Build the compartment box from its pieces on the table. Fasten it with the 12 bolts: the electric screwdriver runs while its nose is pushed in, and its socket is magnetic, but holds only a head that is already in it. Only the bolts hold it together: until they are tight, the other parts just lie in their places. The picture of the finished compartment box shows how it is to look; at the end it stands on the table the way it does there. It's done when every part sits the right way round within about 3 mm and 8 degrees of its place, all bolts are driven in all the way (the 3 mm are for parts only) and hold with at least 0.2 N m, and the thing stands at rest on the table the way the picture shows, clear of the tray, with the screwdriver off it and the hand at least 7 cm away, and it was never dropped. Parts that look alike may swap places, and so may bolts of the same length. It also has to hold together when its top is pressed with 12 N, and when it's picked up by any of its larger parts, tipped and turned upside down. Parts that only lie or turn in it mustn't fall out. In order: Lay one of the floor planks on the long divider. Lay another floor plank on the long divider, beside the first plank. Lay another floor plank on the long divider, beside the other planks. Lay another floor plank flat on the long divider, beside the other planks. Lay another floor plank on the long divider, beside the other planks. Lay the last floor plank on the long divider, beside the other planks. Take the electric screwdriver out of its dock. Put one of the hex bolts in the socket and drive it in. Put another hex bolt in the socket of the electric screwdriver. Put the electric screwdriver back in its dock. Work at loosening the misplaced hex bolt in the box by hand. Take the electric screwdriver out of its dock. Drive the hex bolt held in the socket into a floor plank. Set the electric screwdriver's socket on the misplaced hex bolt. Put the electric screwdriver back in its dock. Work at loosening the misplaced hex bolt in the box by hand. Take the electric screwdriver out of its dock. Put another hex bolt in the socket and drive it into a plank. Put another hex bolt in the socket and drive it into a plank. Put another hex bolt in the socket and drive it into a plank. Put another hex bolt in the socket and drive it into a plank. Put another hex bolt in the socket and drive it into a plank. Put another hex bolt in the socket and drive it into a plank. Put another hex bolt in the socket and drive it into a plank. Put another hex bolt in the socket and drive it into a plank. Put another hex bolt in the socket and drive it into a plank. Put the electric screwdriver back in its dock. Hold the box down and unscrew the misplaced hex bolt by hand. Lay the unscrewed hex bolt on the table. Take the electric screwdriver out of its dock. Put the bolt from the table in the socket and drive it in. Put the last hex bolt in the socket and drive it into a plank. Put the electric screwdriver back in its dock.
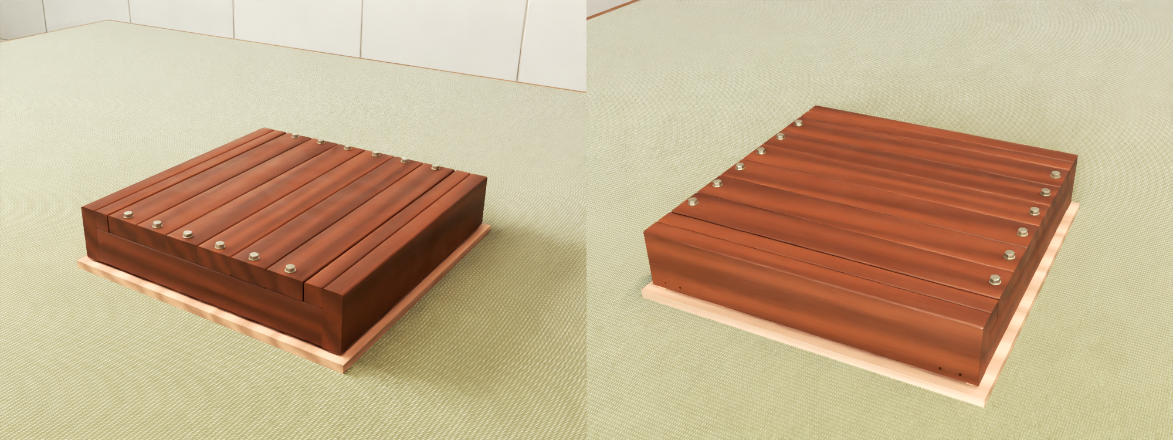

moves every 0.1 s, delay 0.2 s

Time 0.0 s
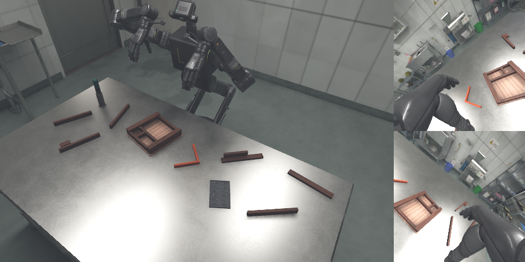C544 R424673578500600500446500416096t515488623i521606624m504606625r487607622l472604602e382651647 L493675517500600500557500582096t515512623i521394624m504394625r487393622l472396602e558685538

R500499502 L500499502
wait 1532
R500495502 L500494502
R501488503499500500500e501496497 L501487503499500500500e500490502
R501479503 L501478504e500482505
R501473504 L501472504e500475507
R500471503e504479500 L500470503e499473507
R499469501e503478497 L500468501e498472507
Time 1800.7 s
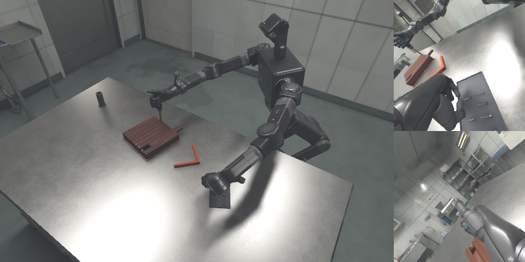C544 R446713520494502400400495506000t566595580i522547573m505545572r488543572l471546573e525723625 L519763424500600499517499401000t517465606i519442608m506457574r490460566l479461559e577697447

R500507502
hold
hold
hold
hold
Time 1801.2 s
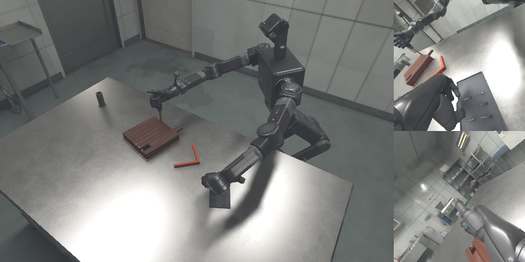C544 R446714520494502400400495506000t566595580i522547573m505545572r488543572l471546573e525723625 L519763424500600499517499401000t517465606i519442608m506457574r490460566l479461559e577697447

hold
R500507502
hold
hold
hold
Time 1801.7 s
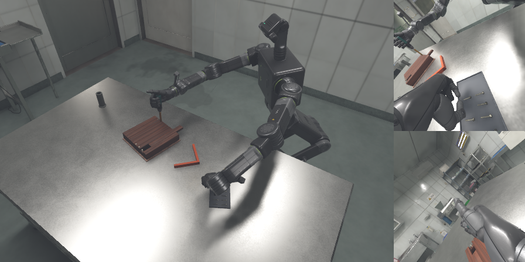C544 R446714520494502400400495506000t566595580i522547573m505545572r488543572l471546573e525723625 L519763424500600499517499401000t517465606i519442608m506457574r490460566l479461559e577697447

hold
hold
R500507502
R499507502r500500497
Ri500500497m500500496
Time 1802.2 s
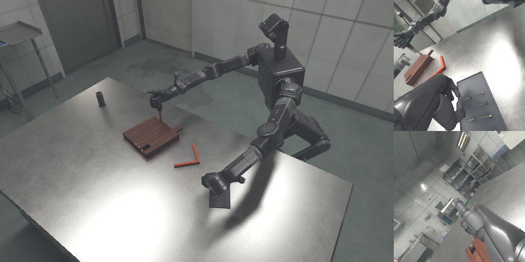C544 R446714520494502400400495506000t566595580i522546573m505544572r488542571l471546573e525723625 L519763424500600499517499401000t517465606i519442608m506457574r490460566l479461559e577697447

hold
hold
hold
hold
hold
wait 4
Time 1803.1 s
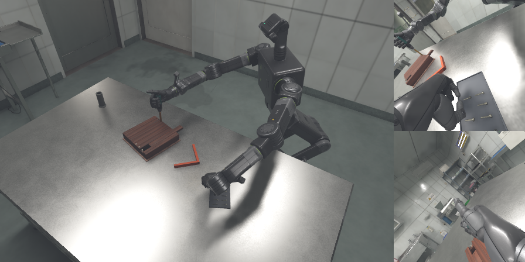C544 R446714520494502400400495506000t566594580i522547573m505544572r488542571l471546573e525723624 L519763424500600499517499401000t517465606i519442608m506457574r490460566l479461559e577697447

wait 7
L502500502500501500500
L507502504500503500500
L510505505500504500500
L508507504
L503508502
L500507501
L500506501
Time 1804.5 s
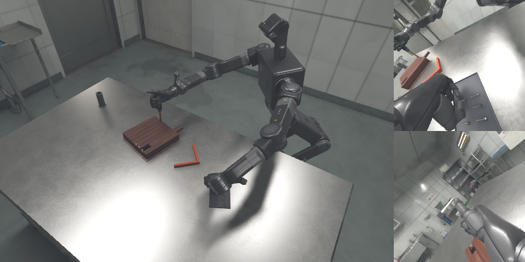C544 R446714520494502400400495506000t566594580i522547573m505544572r488542571l471546573e525723624 L522765426500600499513499401000t517465606i519442608m506457574r490460566l479461559e580697445

L501503501
hold
L500500502
hold
L501500501
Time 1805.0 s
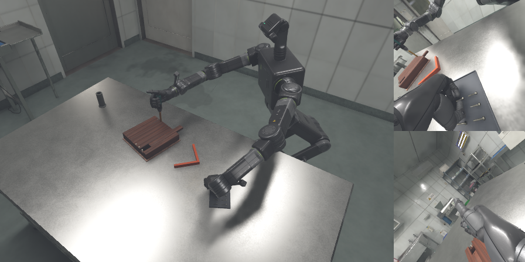C544 R446714520494502400400495506000t566594580i522547573m505544572r488542571l471546573e525723624 L521768426500600500513500401000t517465606i519442608m506457574r490460566l479461559e579698446

hold
hold
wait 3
L500499501
L500500501
hold
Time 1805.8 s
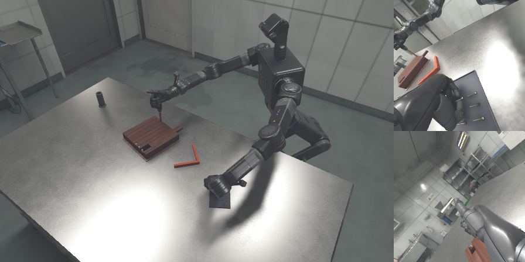C544 R446714520494502400400495506000t566594580i522547573m505544572r488542571l471546573e525723624 L522768425500600500513500401000t517465606i519442608m506457574r490460566l479461559e579699446

L501501502
hold
L501500501
Li499499501
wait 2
Li499499502
Lt500497500i500502501e501507500
Lt500496500i500504501
Lt500496500i500505500
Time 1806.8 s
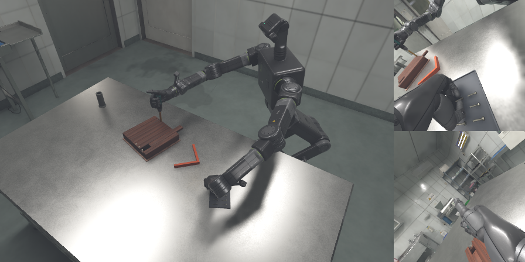C544 R446714520494502400400495506000t566594580i522547573m505544572r488542571l471546573e525723624 L521769426500600500513500401000t517464606i518442607m506457574r490460566l479461559e578699446

Lt500497500
Lt500497500i500504500
R500508502 Lt500500499i500501500
Lt501498498i501503498m500500499r500500499l500500499
R500507502 Lm500500497r500500497l500500498
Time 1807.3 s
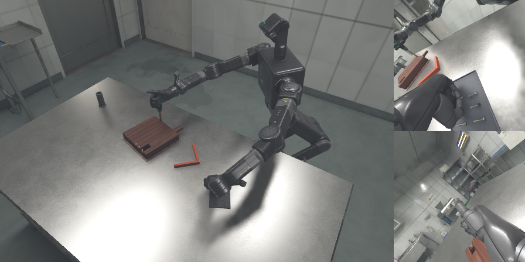C544 R446714520494502400400495506000t566594580i522547573m505544572r488542571l471546573e525723624 L521769426500600500513500401000t517460607i519447608m506457574r490460566l479461559e579700446

Lt501496498i501504498m500500497l500500497
Lt500496498m500500497r500500497
L501499500m500500497r500500497l500500498
L501497500m500500497l501499498
L501494500m500500497r500500497l501499498
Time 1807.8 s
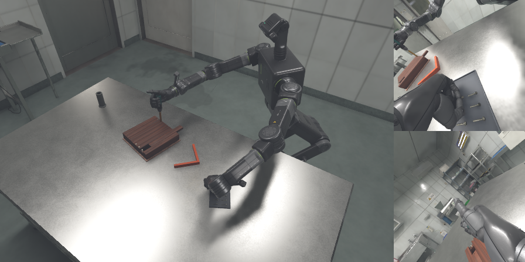C544 R446714520494502400400495506000t566594580i522547573m505544572r488542571l471546573e525723624 L521769426500600500513500401000t518461606i520447607m506457571r490460563l479461557e579700446

L501490501m500500497l500499498
L501490501m500500497r499499497l500500498
Ll500500498
Lm500499498l500499498
Lr500499499
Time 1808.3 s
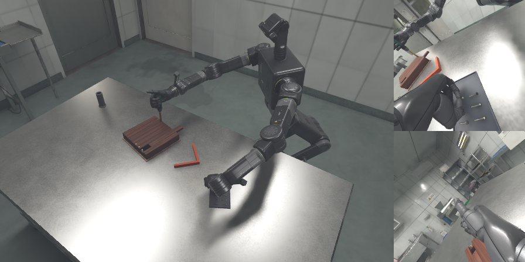C544 R446714520494502400400495506000t566594580i522547573m505544572r488542571l471546573e525723624 L522766425500600499513499401000t518460606i520447607m506457566r490459559l479460553e580699445

Lm500499499r500498499
Lt501497499
hold
hold
Li500503498
Ll500500501
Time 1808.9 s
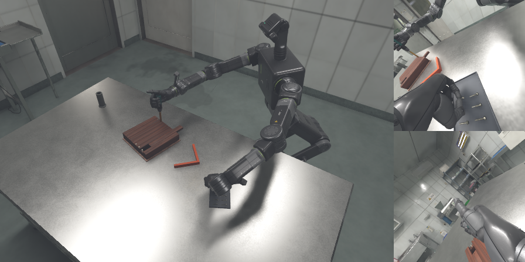C544 R446714520494502400400495506000t566594580i522547573m505544572r488542571l471546573e525723624 L522766425500600500513500401000t518460606i520447608m506455564r490457557l478459551e580699445

hold
hold
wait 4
L501497501
R500500502 L501491502t500497499
R500492502 L500483502
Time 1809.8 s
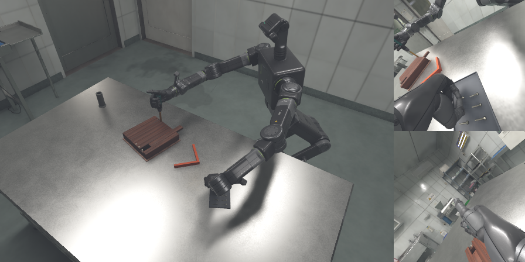C544 R446714520494502400400495506000t566594580i522547573m505544572r488542571l471546573e525723624 L522766425500600500513500401000t518460606i519447608m506455564r490457557l478459552e580699445

R500480502 L499477504501499500500
R500471502 L499474505502498499500
R502469501498500500500 L498475510503496498500
R503482501499500499500 L497479514504493498500
R502489502 L494485518507491497500
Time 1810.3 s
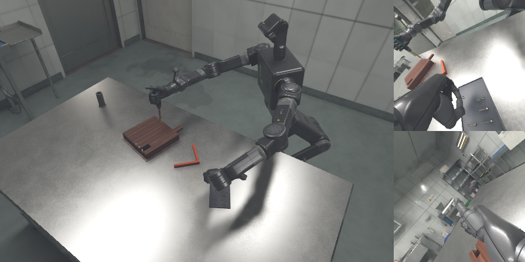C544 R445708520494500400400496506000t566595580i522547573m505544572r488542571l471546572e524721625 L521758426501600501514501401000t518460606i519447608m506455564r490457557l478459552e582695444

R501490502499501499500 L491488521509489496500
R501491503 L490492524509488495500
R502491502500500498500 L490493525509487495500
R502488503499500498500 L490492525509487495500
R502487503499501498500 L490492525509487496500
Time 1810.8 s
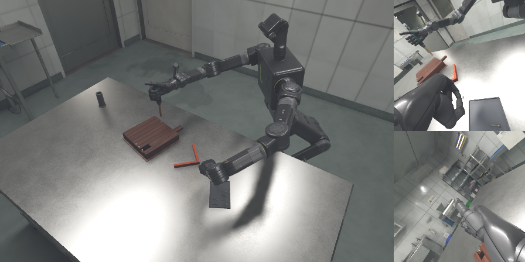C544 R446701521493498400400498507000t566595580i522547573m505544572r488542571l471546572e524720625 L516751435506599513530511405000t518460606i519447608m506455564r490457557l478459552e583694443

R501488504499501498500 L491492525509487496500
R501486504499501498500 L491493526510486495500
R501485504498501497500 L490492525510486495500
R502486504498500497500 L490492525510487496500
R502486503498500497500 L490492525509487496500e505498498
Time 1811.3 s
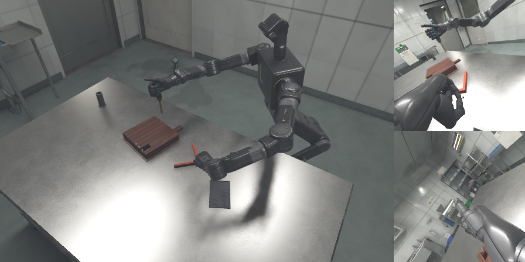C544 R446695522491496400400503509000t566595580i522547573m505544572r488542571l471546572e523718625 L510747450509594533555523420000t518460606i519447608m506455564r490457557l478459552e587694442

R502486504498501497500 L490492525509487496500
R502485504498501497500 L490492525509487496500
R502486505498501496500 L491493524509487495500
R502485505498501496500e497495501 L492493523509487495500
R503485505498501496500 L491493524510487496500
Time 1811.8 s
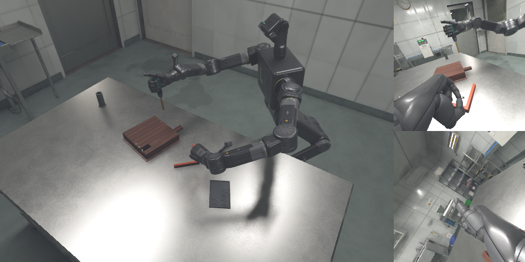C544 R446689523490493401401508509000t566595580i522547573m505544572r488542571l471546572e523717625 L505743461507587549572529437000t518460606i519447608m506455564r490457557l478459552e591694441

R502487505498501496500 L491493525510487496500
R502486505497501497500 L491492524509487496500t500498499
R502487506497501496500 L492492525509487496500
R502487505498501496500 L492492525509487495500
R501486505498501496500 L491492525509486495500e503497499
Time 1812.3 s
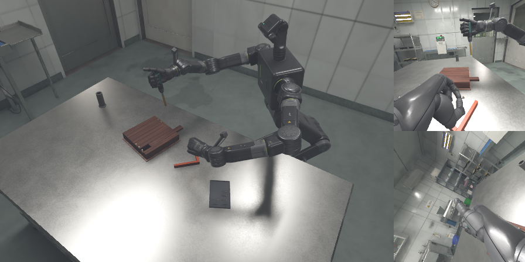C544 R446681525488488401402516511000t566595580i522547573m505544572r488542571l471546572e522715625 L499740475500576565588531464000t518460606i519447608m506455564r490457557l478459552e595695440

R501486504498501496500e499493498 L491493525509486496500
R501487505497501496500 L491493525509487496500
R502486505497501497500 L491493525509487496500
R502489505498501496500 L492494525509487495500
R502488505498501496500 L492494526510487495500
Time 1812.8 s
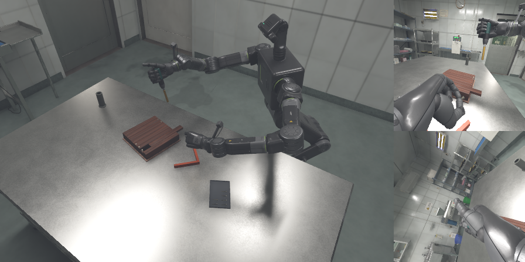C544 R446675527485484402404524511000t566595580i522547573m505544572r488542571l471546572e522713625 L493736488489565575596527491000t518460606i519447608m506455564r490457557l478459552e597693439

R502487505498501496500 L492493526509487496500
R502487505497501496500 L491493526509487496500
R503487504497501497500 L492492526509487496500
R503489504498501497500 L492493526509487495500
R502489504498501497500e499493500 L492492526509487495500
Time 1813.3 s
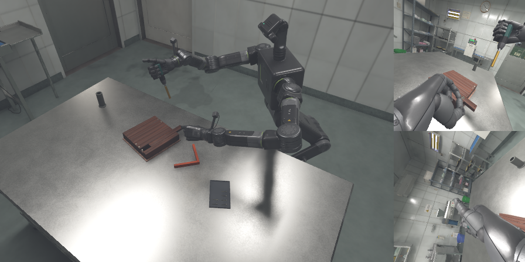C544 R447669529482481404406531512000t566595580i522547573m505544572r488542571l471546572e521711625 L488733500475553581597518517000t518460606i519447608m506455564r490457557l478459552e594692440

R501491504498501497500 L491492525509487496500e485501505
R501492504499501497500 L491493526509487496500
R502492503499501497500 L492494527509487495500e482512506
R502492503498501497500 L492493527509487495500
R502493503 L493493526509487495500e479515509
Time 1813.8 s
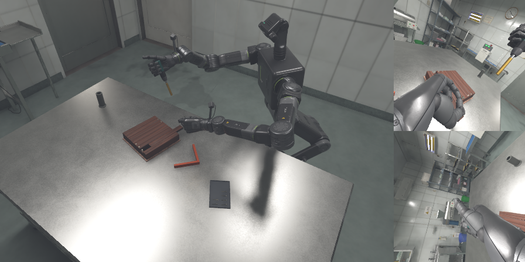C544 R447665531479479404407536512000t566595580i522547573m505544572r488542571l471546572e521709624 L483730512462543582592507539000t518460606i519447608m506455564r490457557l478459552e587691442

R502492503499500498500 L493491524508488496500
R502494503499500498500 L495494520507490497500i501504497e483515510
R502495503 L496494516505493498500
R502496503500501499500 L498497511504495498500e490512506
R502497503500501498500 L499498506
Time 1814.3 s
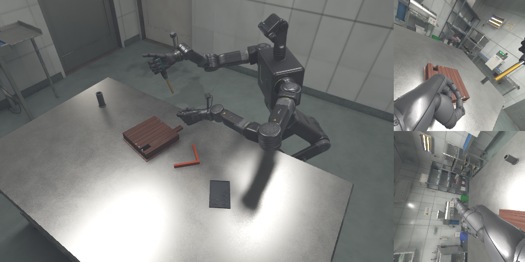C544 R447662532478477405409540512000t566595580i522547573m505544572r488542571l471546572e521708624 L478727525447533578580492559000t518460606i519447607m506455564r490457557l478459552e577697446

R502495502
R502494501499500499500
hold
R501498502500500500500
R501499502
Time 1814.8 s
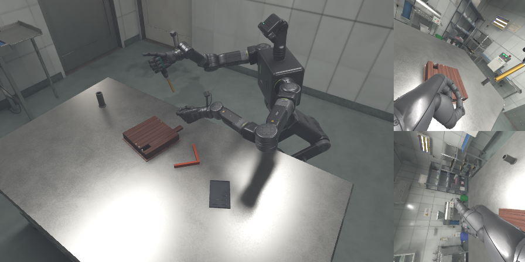C544 R448661532476476406410542512000t566595580i522547573m505544572r488542571l471546572e521708624 L477726527445532577578489561000t518460606i519447607m506455564r490457557l478459552e574700448

hold
hold
hold
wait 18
R503505498501502499500 L501498501
R506518493504505497500 L500497502
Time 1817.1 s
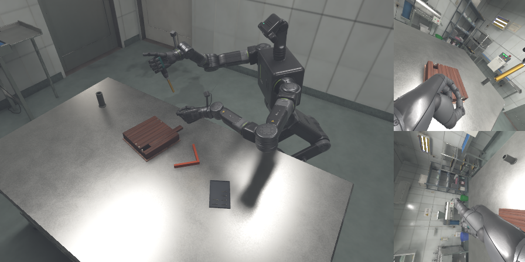C544 R447661532477476406410541512000t566595580i522547572m505544572r488542571l471546572e521708624 L477726527445532577579489561000t518460606i519447607m506455564r490457557l478459552e574700448

R509529488506508496500 L499496502e498505502
R510533487506509496500 L499495502
R509528489505507497500 L500495502e499506501
R506518493503504498500 L500495502
R504507498501502499500
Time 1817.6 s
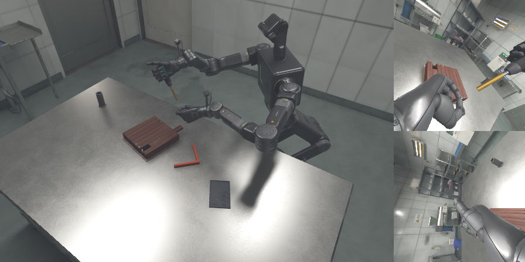C544 R450674527465485407414544525000t566595580i522547572m505544572r488542571l471546572e522714620 L477725527445532577579489561000t518460606i519447607m506455564r490457557l478459552e574701448

hold
R502499501
hold
hold
Lt499498499
hold
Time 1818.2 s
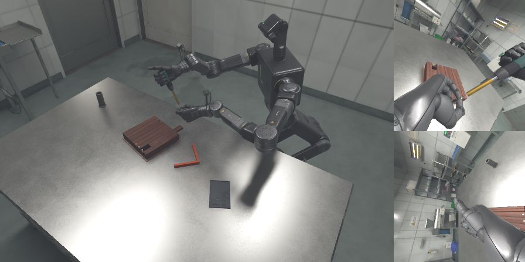C544 R451678526463487408415545528000t566595580i522547572m505544572r488542571l471546572e523717618 L476725527445532577579489561000t518460606i519447607m506455564r490457557l478459552e574702448

hold
hold
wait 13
L501498501
L500496501500499500500e500505501
L500495501t501498499
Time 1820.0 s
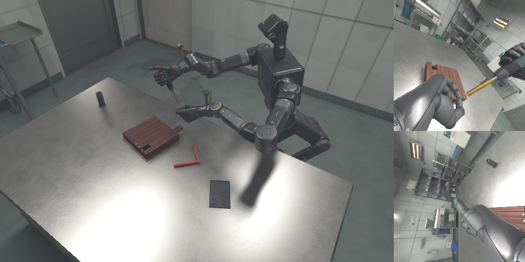C544 R451678526463487408415545528000t566595580i522547572m505544572r488542571l471546572e523717618 L476725527445532577579489561000t517460606i519447607m506455564r490457557l478459552e574702448

L500494502e499506502
L500494502499499501500
L499495501t500498500
L500497502
hold
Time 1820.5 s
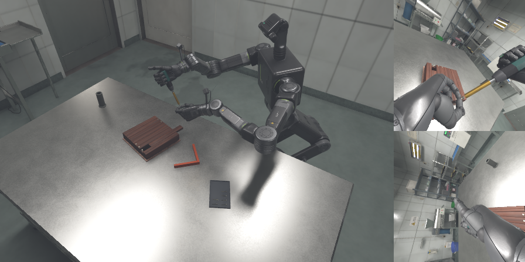C544 R451678526463486408415545528000t566595580i522547572m505544572r488542571l471546572e523716618 L476723527444532576578490562000t518460606i519448607m506455564r490457557l478459552e574704449

hold
L501498501
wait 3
L500497501
L499496502
L499496502
hold
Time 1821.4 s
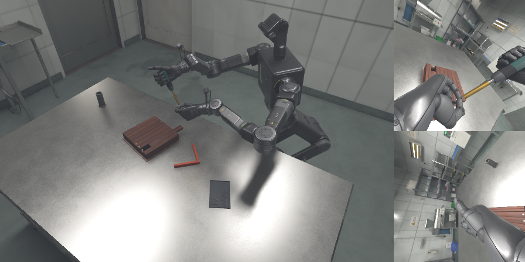C544 R451678526463487408415545528000t566595580i522547572m505544572r488542571l471546572e523716618 L476722527443532576578490562000t518460606i519447607m506455564r490457557l478459552e573704449

hold
hold
L501499501
L502500500
L503503499t501497499
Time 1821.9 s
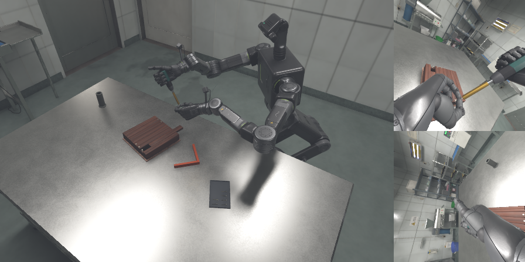C544 R451678526463487408415545528000t566595580i522546572m505544572r488542571l471546572e523716618 L475722528443532576578490562000t517460606i519447607m506455564r490457557l478459552e573704449

L505506499t501496498i500502500
L505508499m500500501
L506508498
L505507499t500496498i500503499
L504505499
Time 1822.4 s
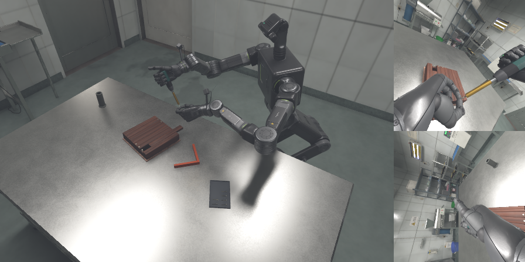C544 R451678526463486408415545528000t566595580i522546572m505544572r488542571l471546572e523717618 L476724527443532576578490562000t518460607i519449607m506455564r490457557l478459552e574705449

L502503500
Li501503498
hold
hold
hold
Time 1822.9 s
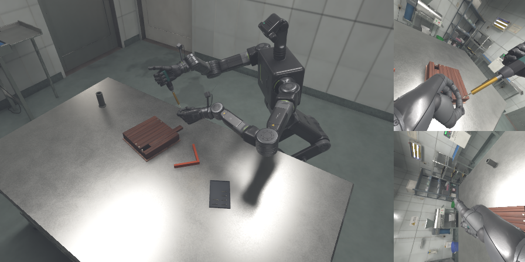C544 R451678526463487408415545528000t566595580i522546572m505544572r488542571l471546572e523716618 L478727526443532576578490562000t517459606i519449607m506455564r490457557l478459552e576707448

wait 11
Le501505500
Le502514501
Le503521503
Le504524504
Le504526506
Le504527507
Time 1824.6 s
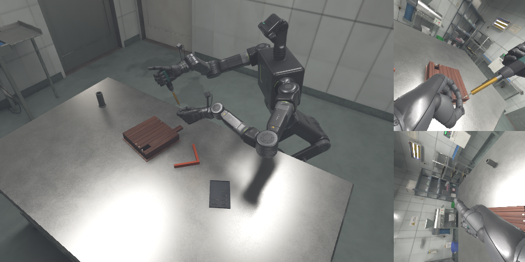C544 R451678526463487408415545528000t566595580i522546572m505544572r488542571l471546572e523717618 L478727526443532576578490562000t517459606i520449607m506455564r490457557l478459552e577712449

Le504527508
Le503527510
Le503528512
L501498502e503529514
L501498501500500500500e503528515
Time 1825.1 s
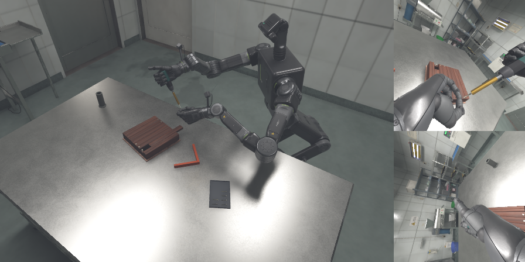C544 R451678526463487408415545528000t566595580i522546572m505544572r488542571l471546572e523717618 L478727526443532576578490562000t517459606i520449607m506455564r490457557l478459552e579725452

hold
L501499501
hold
hold
hold
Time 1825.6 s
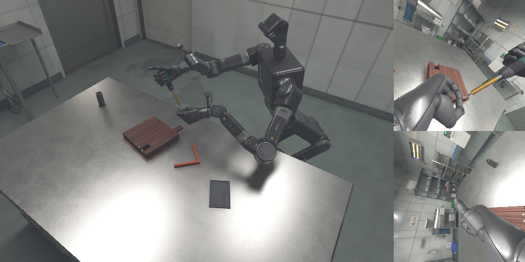C544 R451678526463487408415545528000t566595580i522546572m505544572r488542571l471546572e523716618 L478727526443532576578490562000t517459606i520449607m506455564r490457557l478459552e580735457

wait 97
R501499500501499501500 L503499496499502500500t501498498i500502499m500500501r500501501
R500502499502498503500 L505501489496504501500t500502500i499496500m500501505r500501502l501501503
R500504497503497505500 L509502481493507501500t500508502i499491501m500500506r500501505l501503504
R500506496504496506500e499501505 L512503475491510501500t500508501i498490501m500500503r500502508l500501504
R500506496504496507500 L514503470489512502500t500506500m500500502l500501502
